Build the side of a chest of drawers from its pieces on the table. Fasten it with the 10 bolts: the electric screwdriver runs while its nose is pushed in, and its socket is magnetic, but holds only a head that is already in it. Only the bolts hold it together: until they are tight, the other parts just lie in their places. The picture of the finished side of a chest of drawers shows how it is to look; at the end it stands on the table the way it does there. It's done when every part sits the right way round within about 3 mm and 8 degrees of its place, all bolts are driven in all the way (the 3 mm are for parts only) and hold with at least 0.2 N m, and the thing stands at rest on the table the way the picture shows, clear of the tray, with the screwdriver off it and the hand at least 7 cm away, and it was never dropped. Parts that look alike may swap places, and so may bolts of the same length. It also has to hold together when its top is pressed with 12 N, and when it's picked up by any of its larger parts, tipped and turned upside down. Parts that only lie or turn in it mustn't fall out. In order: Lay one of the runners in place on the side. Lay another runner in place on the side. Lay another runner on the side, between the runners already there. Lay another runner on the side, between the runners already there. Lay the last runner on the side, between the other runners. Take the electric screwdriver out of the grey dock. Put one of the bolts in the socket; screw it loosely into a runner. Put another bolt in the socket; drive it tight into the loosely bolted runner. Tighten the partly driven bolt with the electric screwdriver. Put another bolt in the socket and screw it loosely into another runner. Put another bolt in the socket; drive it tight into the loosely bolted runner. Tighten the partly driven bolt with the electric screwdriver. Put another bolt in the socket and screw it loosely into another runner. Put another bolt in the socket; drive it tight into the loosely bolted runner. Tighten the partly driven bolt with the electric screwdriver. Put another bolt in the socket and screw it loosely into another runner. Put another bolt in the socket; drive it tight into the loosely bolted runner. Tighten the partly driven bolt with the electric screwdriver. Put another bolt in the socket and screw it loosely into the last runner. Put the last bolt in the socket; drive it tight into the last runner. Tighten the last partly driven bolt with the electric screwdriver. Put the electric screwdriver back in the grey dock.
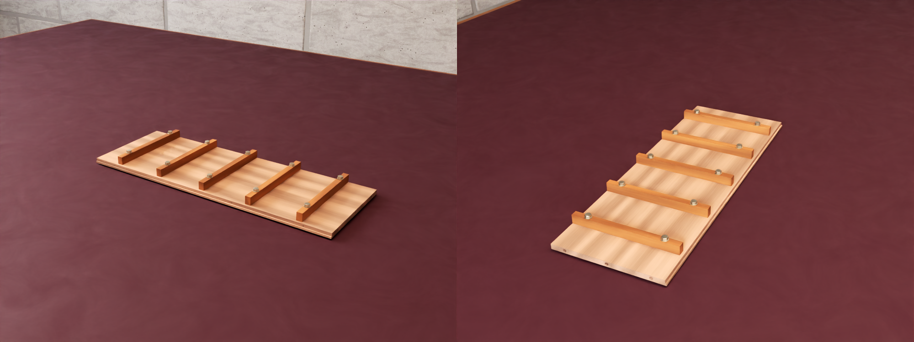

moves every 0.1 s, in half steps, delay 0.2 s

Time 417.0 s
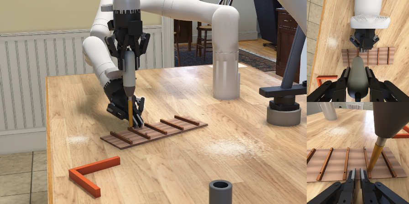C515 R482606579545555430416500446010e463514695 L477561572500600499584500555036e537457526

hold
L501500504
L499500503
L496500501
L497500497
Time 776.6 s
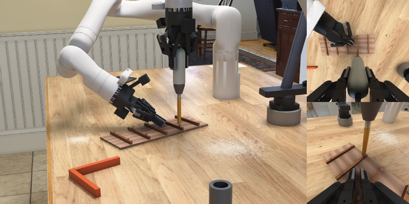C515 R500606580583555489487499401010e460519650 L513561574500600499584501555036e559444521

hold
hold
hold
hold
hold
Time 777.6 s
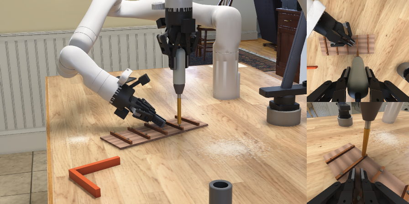C515 R500606580583555489487499401010e460519650 L513561574500600499584501555036e559444521

L499504498
L501506497
L501508497
hold
hold
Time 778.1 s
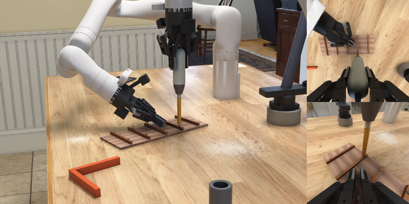C515 R500606580583555489487499401010e460519650 L513561574500600500584500555036e559444521

L499508498
L502508499
hold
L502506499
hold
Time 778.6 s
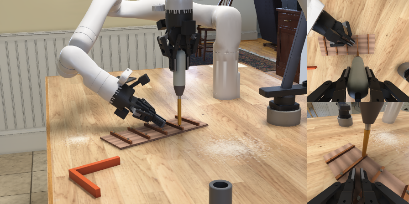C515 R500606580583555489487499401010e460519650 L513562574500600500584500555036e559444521

L501508497
hold
L501508497
hold
L502508499
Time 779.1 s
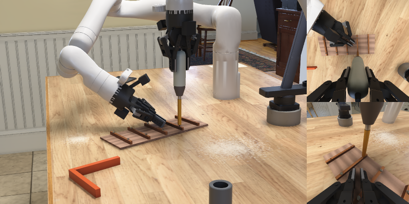C515 R500606580583555489487499401010e460519650 L513562574499600500584501555036e559444521

hold
L500510500
hold
hold
L501508497
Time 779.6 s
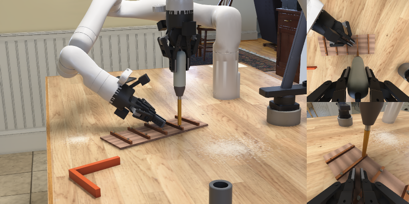C515 R500606580583555489487499401010e460519650 L513562574499600500584501555036e559444522

hold
hold
hold
L502508499
L502510499
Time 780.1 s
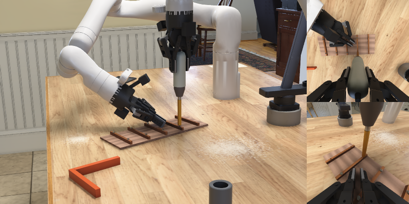C515 R500606580583555489487499401010e460519650 L513563574500600500584500555036e559444521

hold
hold
hold
hold
hold
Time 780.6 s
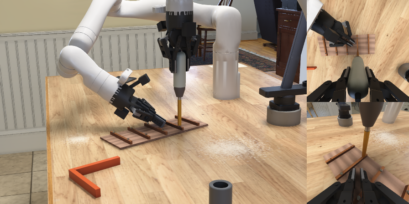C515 R500606580583555489487499401010e460519650 L513563574499600500584501555036e558444522

L501510497
hold
hold
hold
hold
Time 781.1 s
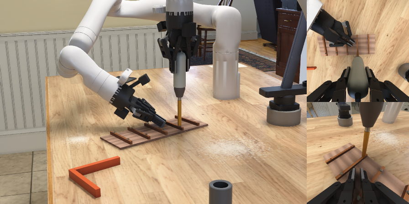C515 R500606580583555489487499401010e460519650 L513563574499600500584501555036e558444522

hold
hold
L502510499
hold
hold
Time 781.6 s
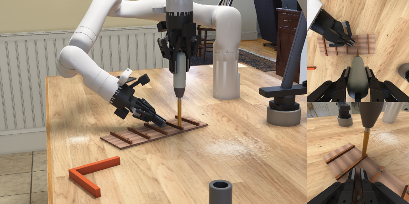C515 R500606580583555489487499401010e460519650 L513563574499600500584501555036e558444522

hold
hold
L501510497
hold
hold
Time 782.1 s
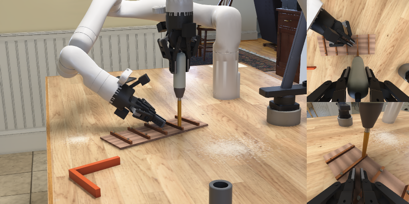C515 R500606580583555489487499401010e460519650 L513563574499600500583501555036e558444522

hold
hold
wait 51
L500504500
L498496501
L496488501
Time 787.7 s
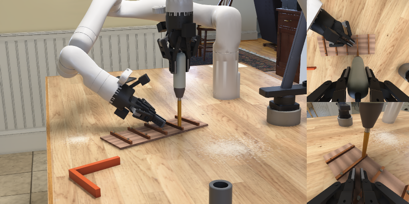C515 R500606580583555489487499401010e460519650 L513563574499600500584501555036e558444522

L498484501
L498474501
L499468503
R501500502 L499472503
R499488503 L498478501
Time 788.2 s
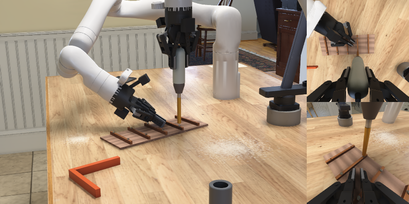C515 R500606580583555489487499401010e460519650 L512560574500600499584500555036e559444521

R489464504 L500482500
R473440502 L500488500
R458430505
R448428508500502500500 L500494500
R458418512500506500500
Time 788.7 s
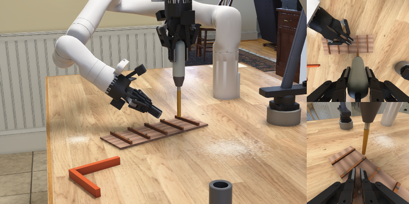C515 R496597581582556489487499401010e461514651 L512555574500600499584500555036e561443520

R477406512501508502500
R490406514501512502500
R495414516501516502500
R494444527503522503500
R496470533502528506500e532436572
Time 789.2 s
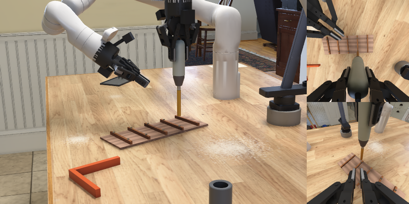C515 R488576584580557484481499402010e464501658 L512555574500600499584500555036e561443520

R492490540502534506500
R488496542502538506500
R489500544504538505500
R491500543504538507500
R491500543504538507500
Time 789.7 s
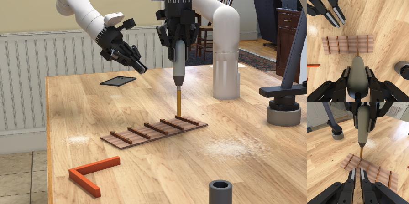C515 R486568594569562462452500412010e473484678 L512555574500600499584500555036e561443520

R489502544504538507500
R489502544504536507500
R491500543506536504500
R491498543506538504500
R491500543506538504500
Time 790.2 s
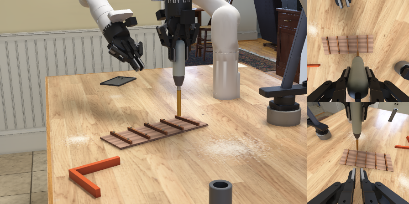C515 R484568604551568447428500431010e488471695 L512555574500600499584500555036e561443520

R491500543506536504500
R491500545508536504500
R491500545508538504500
R493500544508538504500
R491500545507536502500
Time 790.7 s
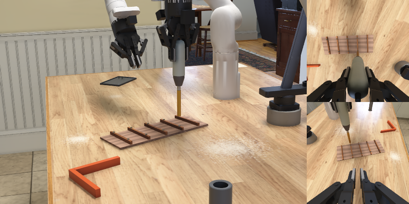C515 R481568617525573437407500463010e506459704 L512555574500600499584500555036e561443520

R491500545507536502500
R490500545509536501500
R491500545509536501500
R491500545509538501500
R493500544508538499500
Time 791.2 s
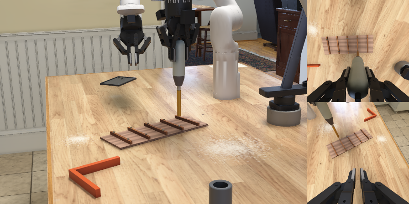C515 R479569629502578437400500497010e524450705 L512555574500600499584500555036e561443520

R491500545508536499500
R490502545508536498500
R491504545508536498500
R491506545508536498500
R495506531506524498500
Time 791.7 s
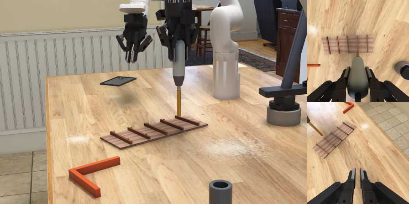C515 R477569640484582445404500528010e538443699 L512555574500600499584500555036e561443520

R497502511502510499500
hold
hold
hold
R500500500
R498502507502506499500
